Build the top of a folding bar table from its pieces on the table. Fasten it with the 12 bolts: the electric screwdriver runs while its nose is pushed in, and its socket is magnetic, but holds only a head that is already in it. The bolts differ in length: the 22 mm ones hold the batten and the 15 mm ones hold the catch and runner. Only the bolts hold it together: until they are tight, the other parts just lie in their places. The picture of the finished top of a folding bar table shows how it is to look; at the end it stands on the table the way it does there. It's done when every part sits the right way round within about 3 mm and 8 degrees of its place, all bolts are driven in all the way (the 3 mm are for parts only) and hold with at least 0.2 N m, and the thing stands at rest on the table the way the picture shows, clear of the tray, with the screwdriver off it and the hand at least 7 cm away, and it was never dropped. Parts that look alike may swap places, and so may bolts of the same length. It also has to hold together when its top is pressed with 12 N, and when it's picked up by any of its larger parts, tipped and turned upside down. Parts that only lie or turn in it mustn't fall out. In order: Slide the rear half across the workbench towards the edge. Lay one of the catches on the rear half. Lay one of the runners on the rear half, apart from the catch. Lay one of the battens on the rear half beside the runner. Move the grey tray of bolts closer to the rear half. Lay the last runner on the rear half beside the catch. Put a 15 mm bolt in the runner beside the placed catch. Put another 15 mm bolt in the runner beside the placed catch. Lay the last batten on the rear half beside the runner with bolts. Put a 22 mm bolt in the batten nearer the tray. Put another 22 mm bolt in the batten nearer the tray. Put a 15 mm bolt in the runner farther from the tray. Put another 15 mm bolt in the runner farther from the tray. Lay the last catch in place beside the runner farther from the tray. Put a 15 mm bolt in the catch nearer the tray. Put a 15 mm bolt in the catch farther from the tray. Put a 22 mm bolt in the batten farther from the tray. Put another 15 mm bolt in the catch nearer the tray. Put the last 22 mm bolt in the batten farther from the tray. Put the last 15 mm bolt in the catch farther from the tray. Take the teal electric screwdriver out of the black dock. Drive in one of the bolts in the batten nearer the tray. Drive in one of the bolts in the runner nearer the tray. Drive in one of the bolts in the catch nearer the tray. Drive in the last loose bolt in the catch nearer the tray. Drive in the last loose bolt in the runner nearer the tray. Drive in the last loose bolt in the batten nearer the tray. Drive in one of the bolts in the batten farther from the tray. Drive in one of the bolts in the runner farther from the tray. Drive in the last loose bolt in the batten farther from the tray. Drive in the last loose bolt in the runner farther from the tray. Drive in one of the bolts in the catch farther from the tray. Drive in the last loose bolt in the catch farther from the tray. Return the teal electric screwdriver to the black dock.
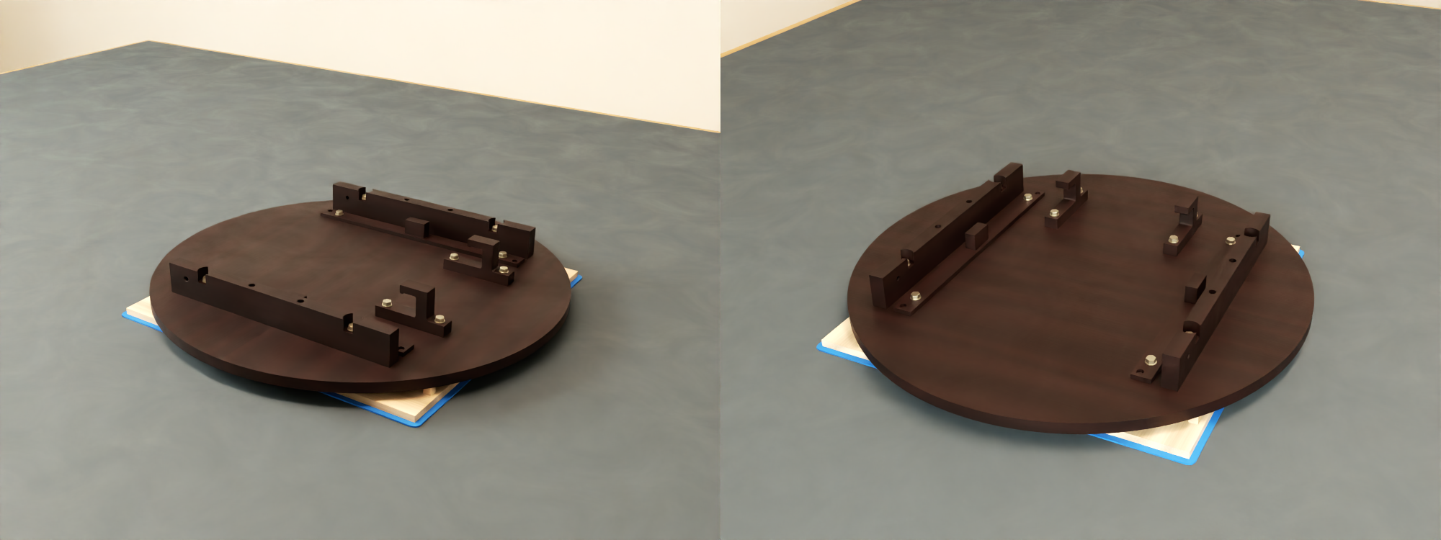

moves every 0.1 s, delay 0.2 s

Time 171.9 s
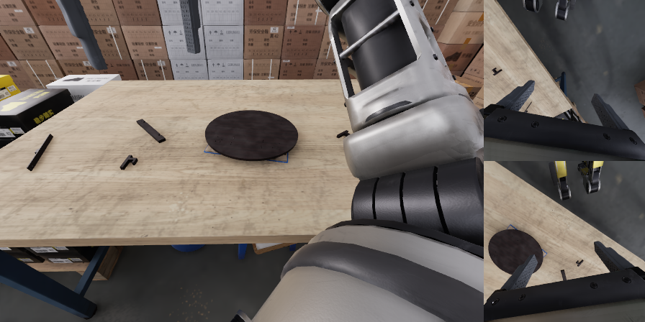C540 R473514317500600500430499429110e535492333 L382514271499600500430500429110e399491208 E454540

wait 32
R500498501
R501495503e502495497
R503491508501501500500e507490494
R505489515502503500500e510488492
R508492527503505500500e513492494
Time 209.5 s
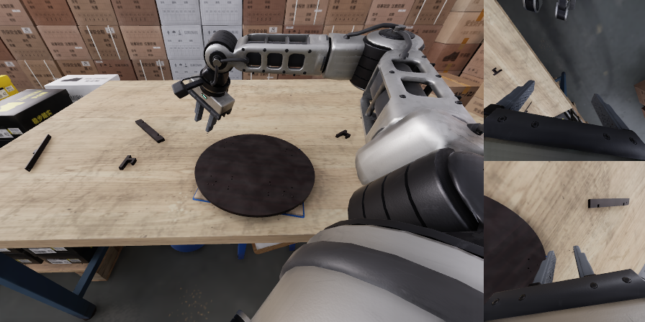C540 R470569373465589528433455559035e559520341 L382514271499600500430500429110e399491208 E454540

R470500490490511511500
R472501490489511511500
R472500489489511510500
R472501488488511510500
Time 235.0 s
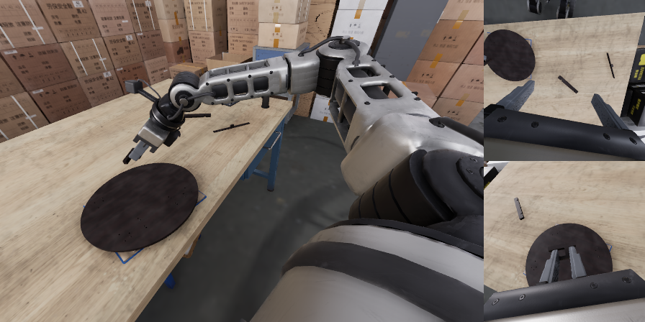C540 R435572345429571500502501600020e545523344 L381513271499600500430500429110e400490208 E454540

R501487499491506499500
R502488499488508498500
R504490499486509498500
R505492498485509498500
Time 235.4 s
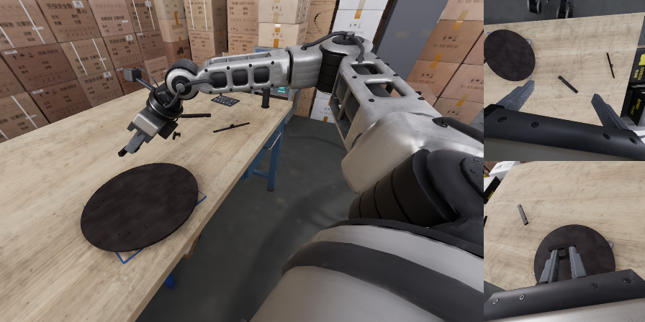C540 R435566345430571497510514598020e546522344 L381513271499600500430500429110e400490208 E454540

R507495498485510497500
R508498498485510497500
R509501498485510497500
R509504499485510496500
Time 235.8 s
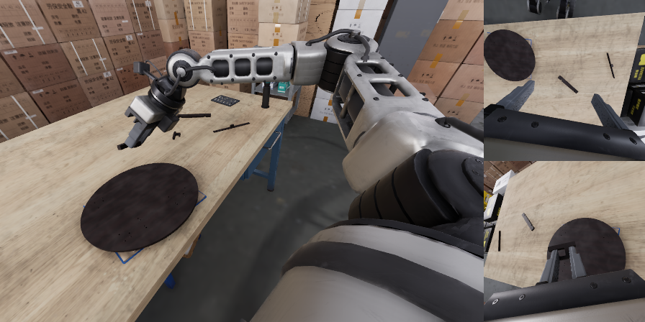C540 R438564344432573491525535590020e548522344 L381513271499600500430500429110e400490208 E454540

R509506499485510496500
R509507498485510496500
R508507497486510496500
R507507498486510495500
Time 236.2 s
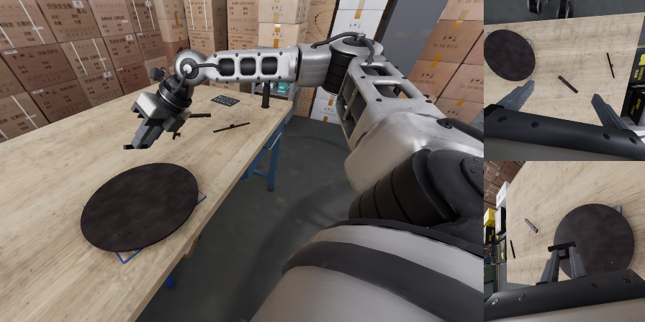C540 R442566343434573485540552575020e550523343 L381513271499600500430500429110e400490208 E454540

R507508498486510495500
R507509498486510495500
R507510497486510495500e502500500
R505509498486510494500
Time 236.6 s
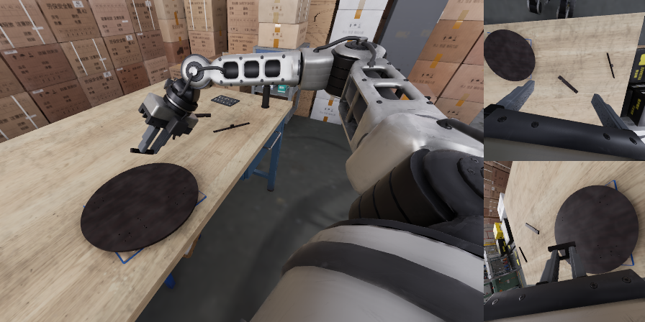C540 R445569342436574479555563555020e551524343 L381513271499600500430500429110e400490208 E454540

R505509499486510494500
R505511499487510494500
R505510499487510494500
R505510499487510493500
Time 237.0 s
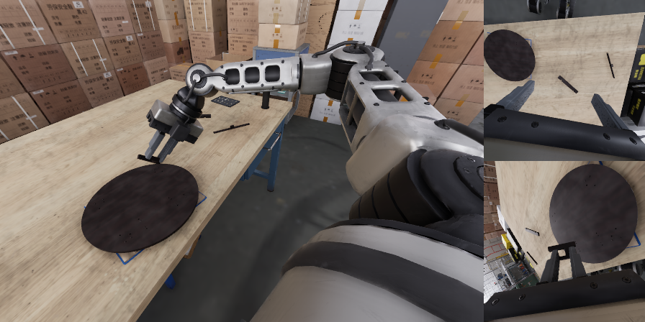C540 R447574341439574473567567532020e552526343 L381514271499600500430500429110e399491208 E454540

R505510499487510493500
R505509498487510493500
R504510498487510493500
R504510499487510492500
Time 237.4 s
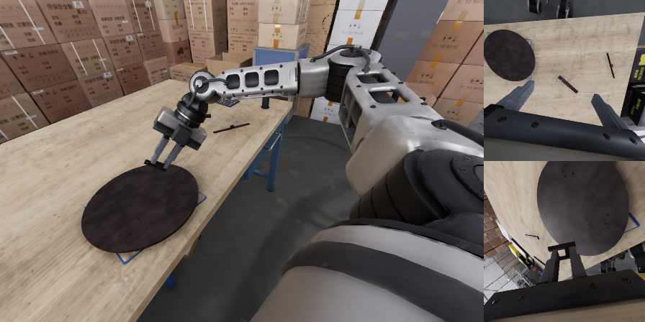C540 R450579341442574467577564508020e551527344 L381514271499600500430500429110e399491208 E454540

R503510500487510492500
R502510499487510492500
R501510499488510492500
R501510498488510491500
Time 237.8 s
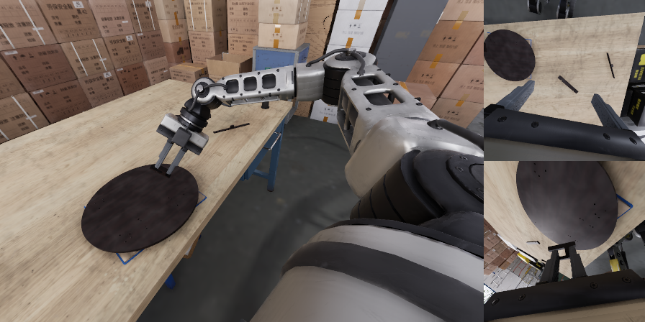C540 R451583340445574461583553484020e550529344 L381514271499600500430500429110e399490208 E454540

R502510498488510491500
R502512498488510491500
R502512498489510491500e493499501
R502511498489510490500 Le502502502
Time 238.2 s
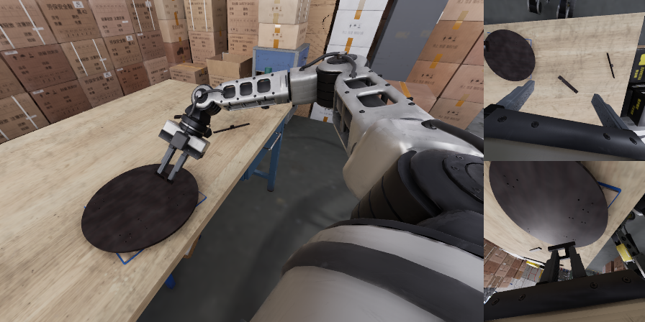C540 R451588340448573455585537463020e547530344 L381514271499600500430500429110e399490208 E454540

R501510499489510490500e492501501
R501510499488510490500 Le501503502
R501509499489510490500e491500501
R502513499490509490500 Le501503501
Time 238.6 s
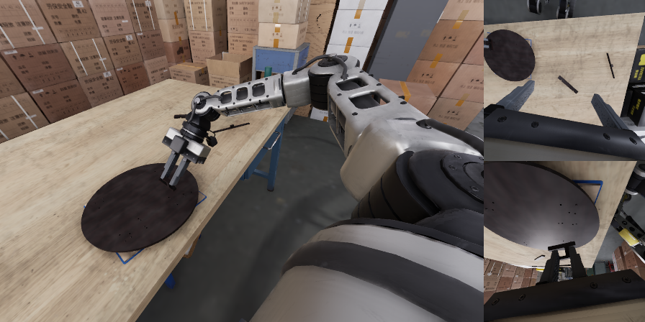C540 R452592339452572450582517445020e544531345 L381514271499600500430500429110e399490208 E454540

R500513500493506493500
R502517499495504495500
R500513500
R500510500e496501500
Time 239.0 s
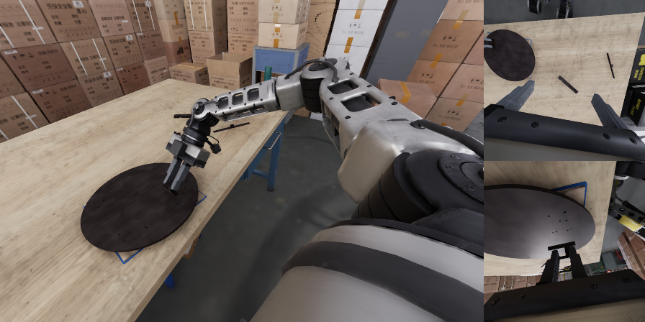C540 R453597338455571446577500436020e541532345 L381513271499600500430500429110e400490208 E454540

R500505500500500500500
R500502500
hold
hold
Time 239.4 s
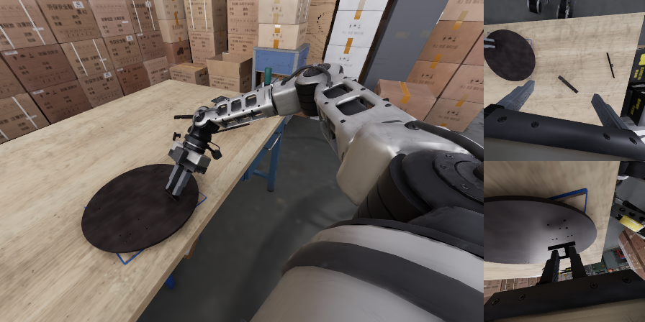C540 R453601339455571446576500435020e540534345 L381514271499600500430500429110e399491208 E454540

hold
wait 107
R500502499
R500504498
R500507498
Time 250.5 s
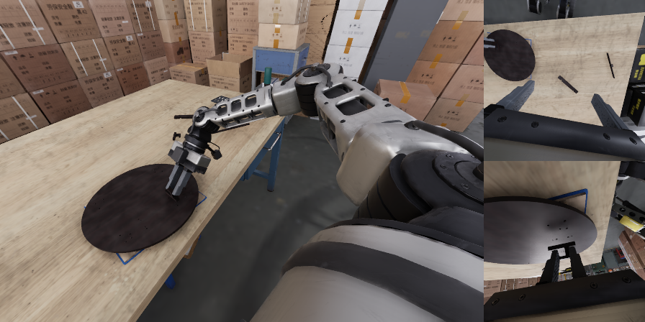C540 R453601338455571446576500435020e540534345 L381514271499600500430500429110e399491208 E454540

R499508498
R499506498
R499504499
R500503499
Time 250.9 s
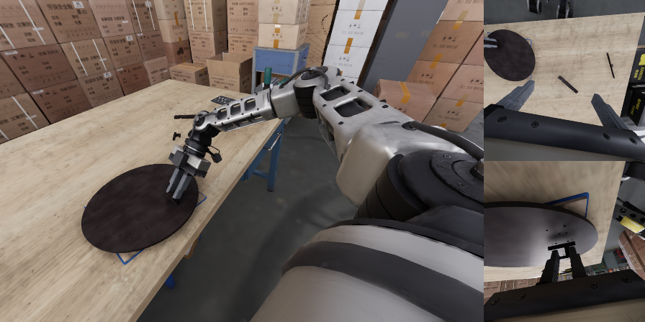C540 R452604338455571446576500435020e539535345 L381514271499600500430500429110e399491208 E454540

R500502499
R500502500
hold
hold
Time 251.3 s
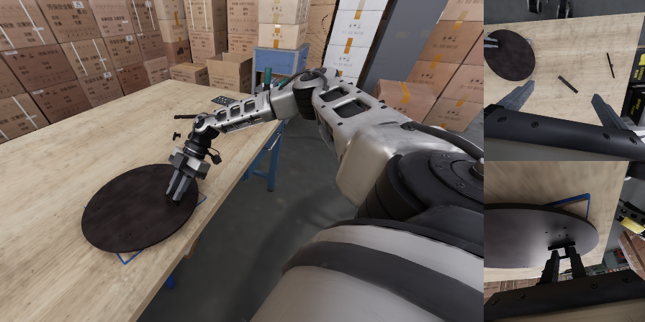C540 R452605337455571446576500436020e539536345 L381514271499600500430500429110e399491208 E454540

hold
hold
hold
hold
hold
hold
hold
hold
hold
hold
hold
hold
hold
hold
R501502500
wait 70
R501501500
R501498500
R501496500
R501498500
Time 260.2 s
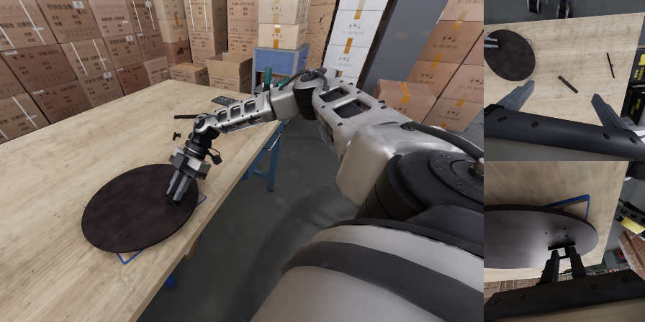C540 R452605337455571446576500436020e539535345 L381514271499600500430500429110e399491208 E454540

R500502500
R499504499
R499503499
hold
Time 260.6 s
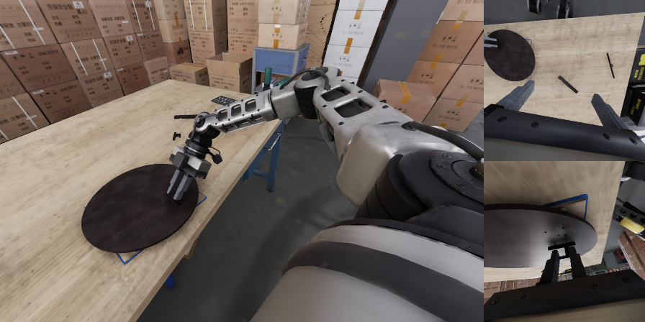C540 R453605337455571446576500436020e539536345 L381514271499600500430500429110e399491208 E454540

hold
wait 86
R500499500500500500514
R500498500500500500507
hold
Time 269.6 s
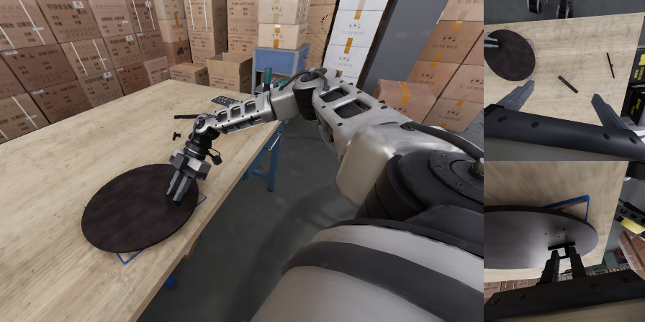C540 R452605337455571446576500435020e539536345 L381514271499600500430500429110e399491208 E454540

hold
R500500501
hold
hold
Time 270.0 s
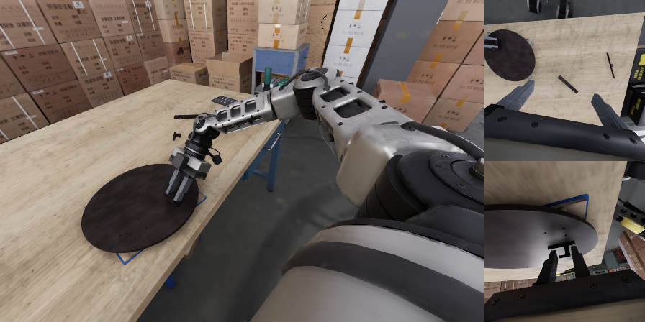C540 R453605337455571446576500435027e539536345 L381514271499600500430500429110e399491208 E454540

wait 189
R500499500
R500496500
R501491500
R501485500
R501480501
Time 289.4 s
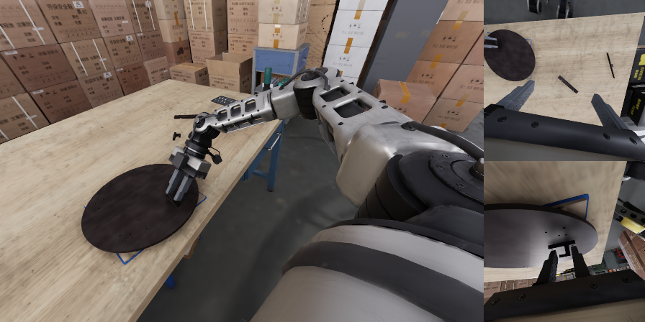C540 R453604337455571446576500435027e540535345 L381514271499600500430500429110e399491208 E454540

R501476501501501500500
R500470501503501499500
R500463502505502498500
R503457503507503497500
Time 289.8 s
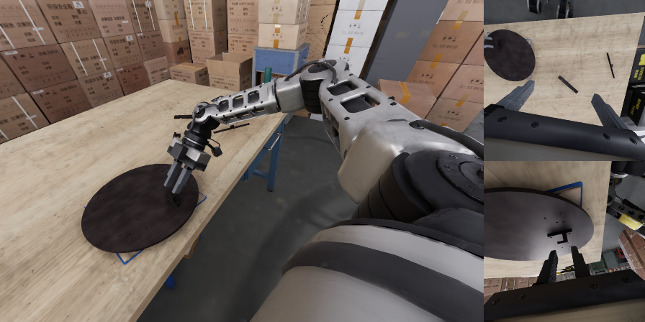C540 R453595338454572448576501435027e543529345 L381514271499600500430500429110e399491208 E454540

R508455503508503497500
R514455502508502497500
R518455501509502496500e521475492
R523456501509503496500
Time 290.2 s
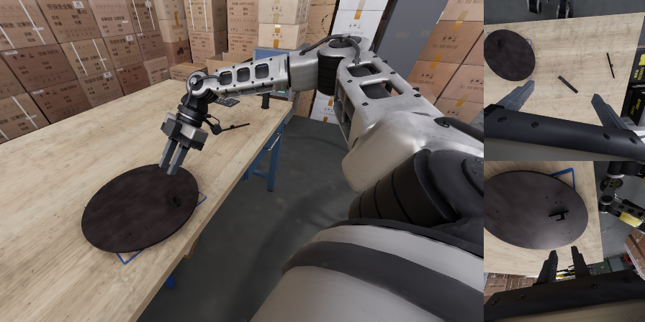C540 R455576339456579458573505432027e550519343 L381514271499600500430500429110e399491208 E454540

R529460500509503497500
R533466501509503497500
R535470502508503496500
R535474503507502496500
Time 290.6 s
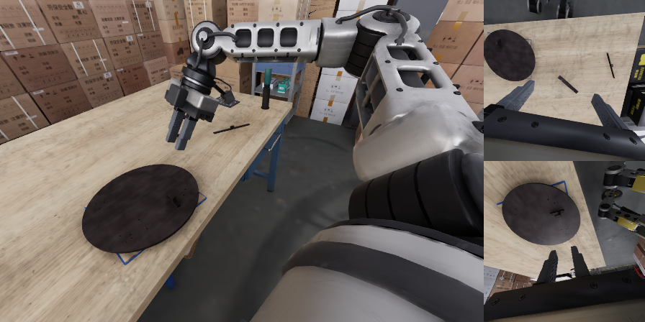C540 R467558339458586471571511430027e562513338 L381514271499600500430500429110e399491208 E454540

R533477503507502497500
R530482503506502498500
R526487502505501498500
R519493502503501498500
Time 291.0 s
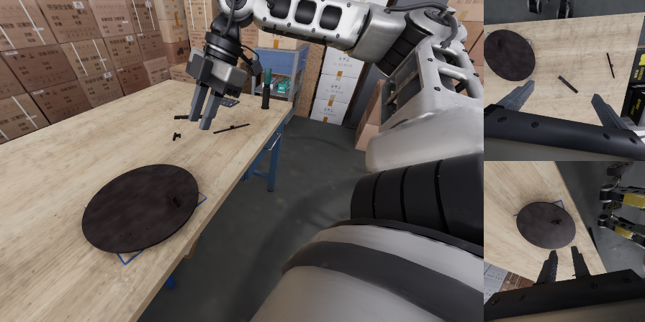C540 R481547340461590483568516428027e572515334 L381514271499600500430500429110e399491208 E454540

R511497501502500498500
R505500501501500499500
hold
hold
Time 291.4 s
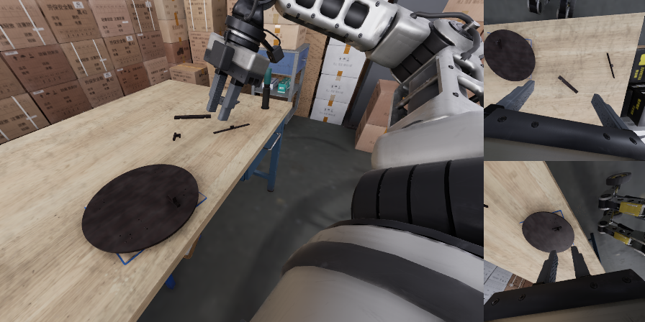C540 R488544340463592487568517428027e576517333 L381514271499600500430500429110e399491208 E454540

hold
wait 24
L500498500
L499496499
L496493495501497500500e504494496
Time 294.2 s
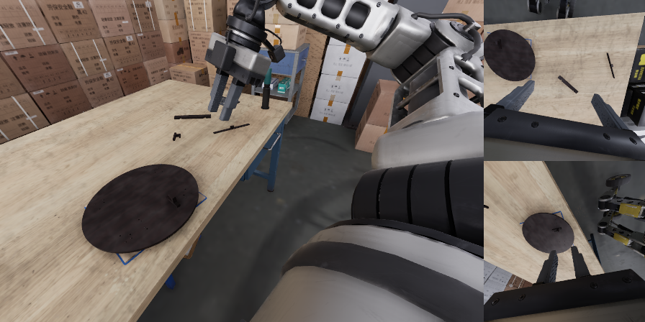C540 R488545341463592487568517428027e576517333 L381514271499600500430500429110e399491208 E454540

L493492490503493500500
L489495483504489499500
L485502477505486498500
L481508474506484498500
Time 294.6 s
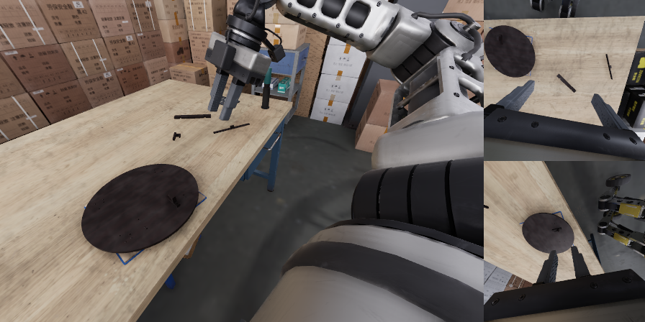C540 R488544341463592487567517428027e575517332 L378511267500600504437503422110e399489204 E454540

L480512473507484498460e492510464
L481514474506483498460
L481515475506483497460
L481517475506484497460
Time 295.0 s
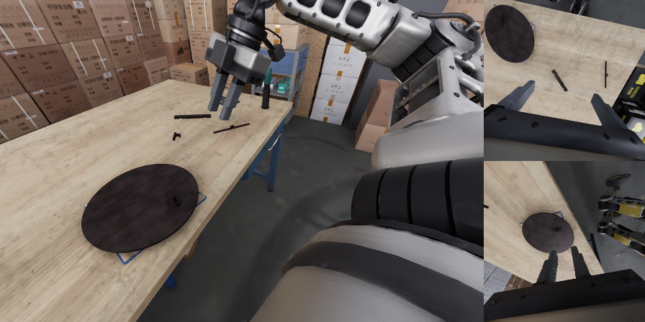C540 R488544341463592487568517428027e575517333 L370515255501599514458513410077e395493189 E454540

L482519476506484496464
L483519477506484496500
L483519478506484496500
L484518478506484495500
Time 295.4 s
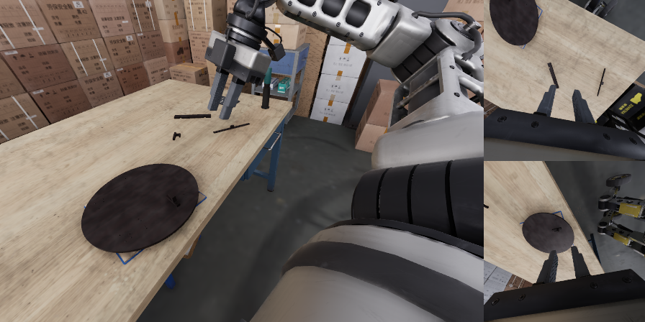C540 R488544341463592487568517428027e575517333 L362523245502597523482523404032e393501176 E454540

L485517478506484494500
L486518478506484494500
L486520479506484494500
L486521479506484494500
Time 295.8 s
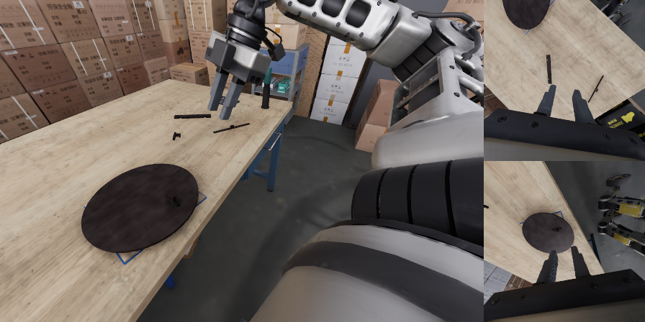C540 R488544341463592487568517428027e575517333 L355531235503594533508532406032e393509165 E454540

L485521479506485493500e506515480
Re501496499 L485521479506485493500
L485522480506485493500
L485524482506485492500
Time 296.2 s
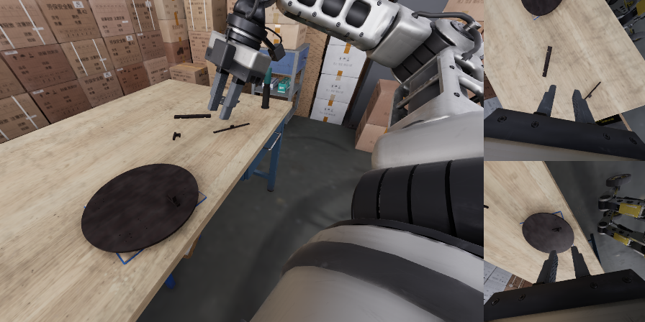C540 R489544341463592487567517428027e576517332 L349540226504591542533539414032e395517156 E454540

L485526483506485491500
L486526483505485491500
L487525483505486491500
L488526484506486491500
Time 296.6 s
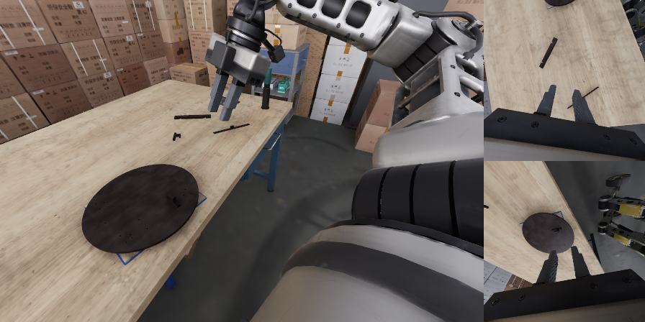C540 R488545341463592487568517428027e576517332 L343552219505586550556539427032e397523151 E454540

L490529485506486491500
L492530486505486490500
L494530487505487490500
L494530489506487490500
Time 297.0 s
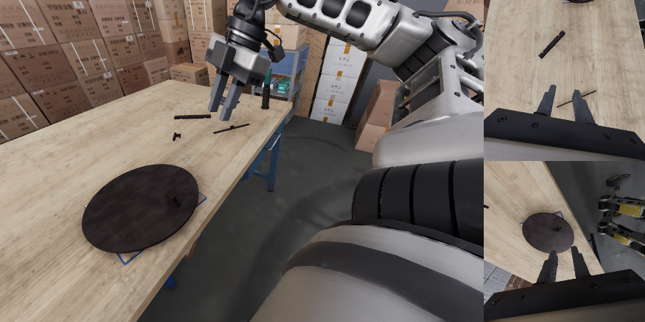C540 R488545341463592487567517428027e576517332 L338564212506581559575535444032e399528148 E454540

L494531493506487489500
L495532496505487488500
L496532497505487488500
L497533497505488488500
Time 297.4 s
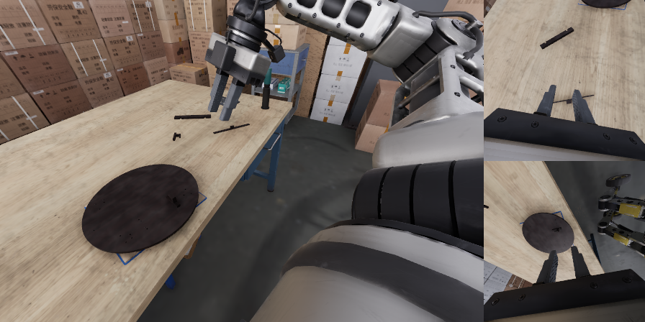C540 R488545341463592487567517428027e576517332 L336578209507575566589525463032e399531147 E454540

L497533498506488488500
L498534498505489489500
L498534498505490489500
L499531500504492491500
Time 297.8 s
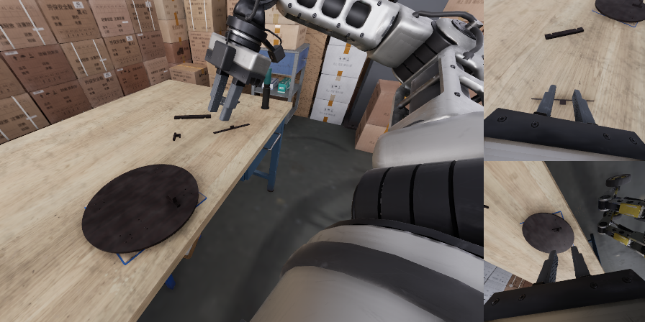C540 R488545341463592487567517428027e576517332 L334592208507568573598510481032e397533150 E454540

L499526501502494494500
L500519500501497497500
L501512499
L501506500
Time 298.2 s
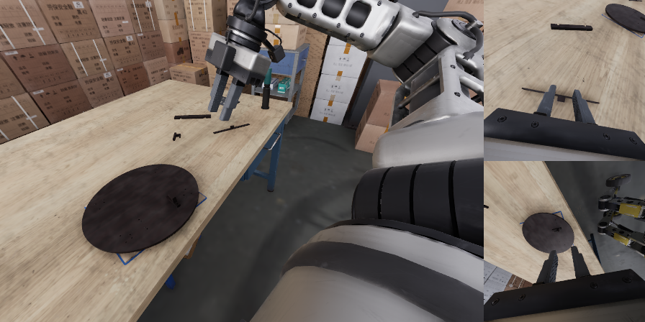C540 R488545341463592487567517428027e576517332 L334604208507564576600500490032e394536155 E454540

L500502500500500500500
hold
hold
hold
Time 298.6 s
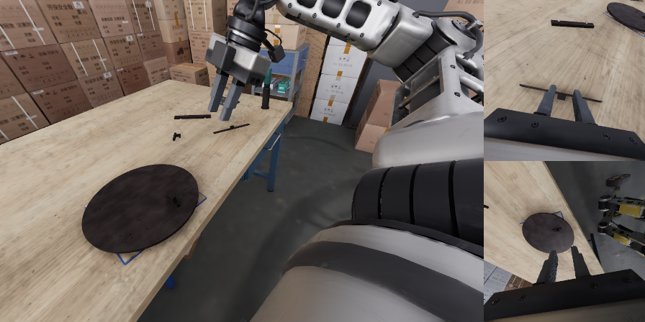C540 R488545341463592487568517428027e576517332 L334605208507564577600500490032e394537156 E454540

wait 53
L500503500
L500506501
L499511501501501499500
L499514499
L500513499
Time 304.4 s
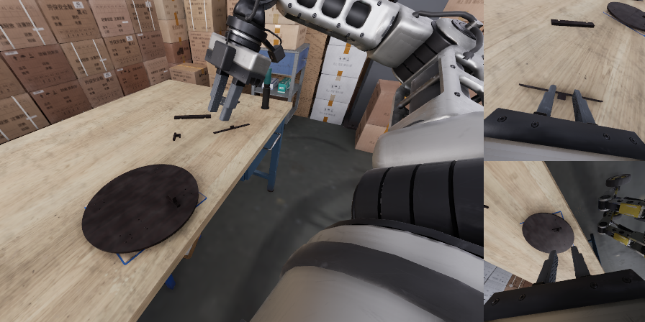C540 R488545341463592487567517428027e576517332 L334607208508564577599500490032e393539158 E454540

L500510500
L500507500
L500505500
hold
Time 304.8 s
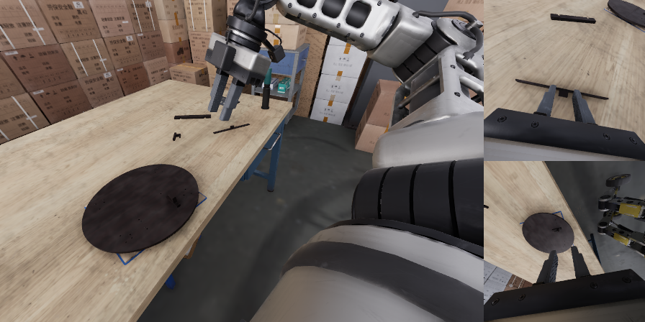C540 R488545341463592487568517428027e576517332 L334612208509563577599499489032e392542161 E454540

hold
L500500499500500500491
hold
L500500500500500500491
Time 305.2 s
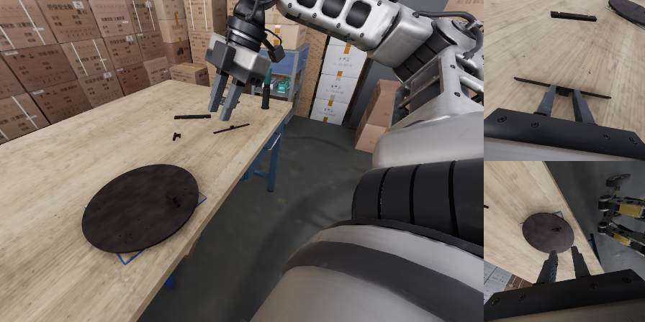C540 R488545341463592487567517428027e576517332 L334613208509563577599499489032e392542161 E454540

hold
L500500500500500500492
hold
hold
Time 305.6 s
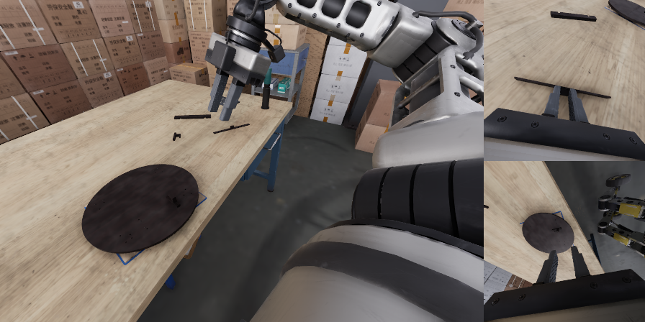C540 R488545341463592487568517428027e576517332 L334613208509563577599499489017e392542161 E454540

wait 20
L500499500
L501496500
L501490501500499499500
L503482503500497496500
L505476506499496492500
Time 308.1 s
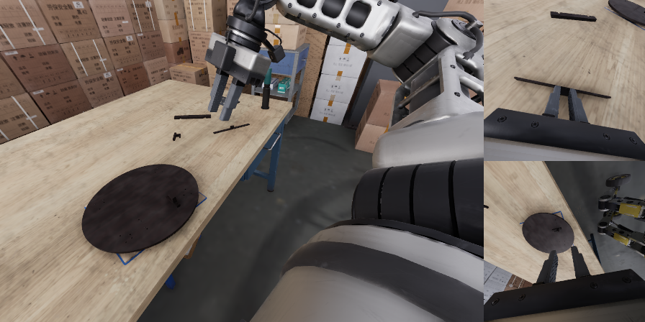C540 R488545341463592487568517428027e576517332 L334612208509563577599499489017e392541159 E454540

L507473510498494488500
L509474514498492486500
L513478519498491485500
L517482524497491484500
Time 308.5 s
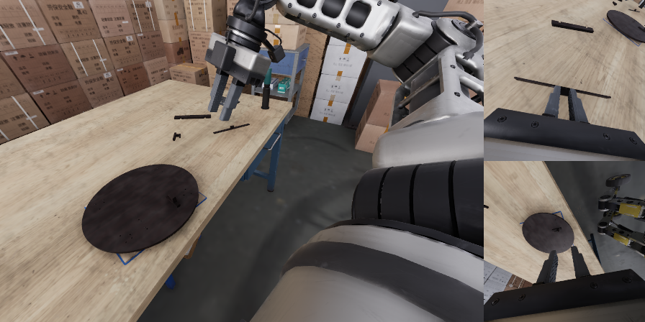C540 R488545341463592487568517428027e576517332 L337601211511563576599486498017e395535154 E454540

L519485527497491483500
L519488528497490484500
L519491529496490484500
L518492528496490484500
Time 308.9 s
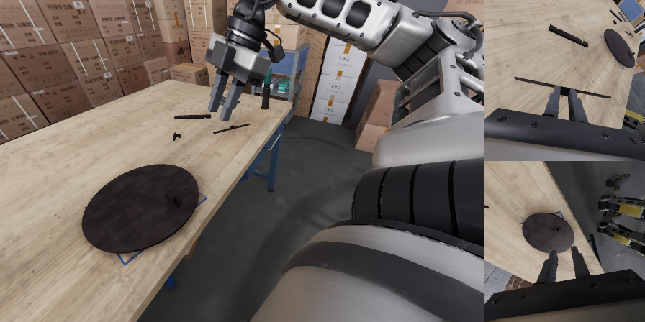C540 R488545341463592487568517428027e576517332 L344594221516564575592463512017e396533151 E454540

L518494528496491484500
L518495528496491484500
L518496528496490485500
L519497527496490485500
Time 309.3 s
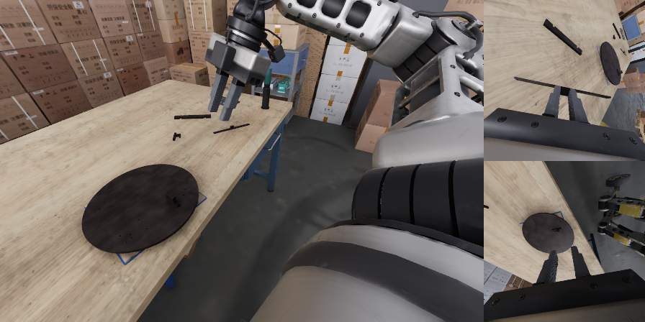C540 R488545341463592487568517428027e576517332 L352591234520565574578444528017e395532152 E454540

L520497528495490484500
L520497529495490484500
L520498529495490485500
L520499529495491485500
